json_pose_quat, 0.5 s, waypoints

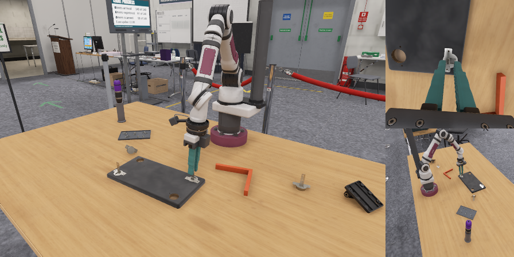R 374 84 813, 1 -10 -100, -99 -10 0, 14. Camera 907 504 1232, -73 -57 -38, -62 79 0
{"arm": {"position": [0.374, 0.084, 0.813], "rotation": [0.033, 0.742, -0.668, 0.037], "gripper": 0.014}}

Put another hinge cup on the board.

{"arm": {"position": [0.354, 0.115, 0.850], "rotation": [0.032, 0.742, -0.668, 0.038]}}
